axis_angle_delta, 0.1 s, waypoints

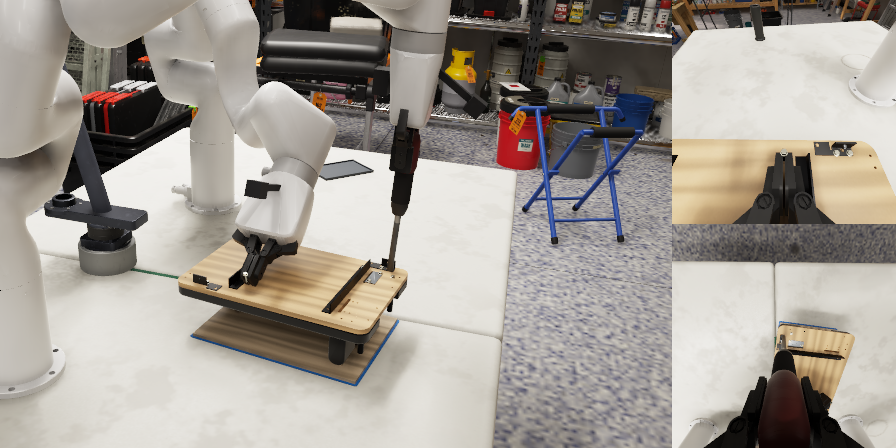R 527 -21 293, -3 -3 -100, 0 -100 3, 34. L 336 -134 120, -10 -78 -62, -99 13 -1, 2. Camera 670 -1010 610, -22 89 -40, 96 26 5

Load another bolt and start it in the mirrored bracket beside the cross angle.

right position: -0.7 -0.4 -0.1; rotation: 0.36 -0.93 -0.03 2.6; gripper: 0.0
left position: -0.1 0.0 -0.2; rotation: 0.86 0.36 -0.36 0.7; gripper: 0.0
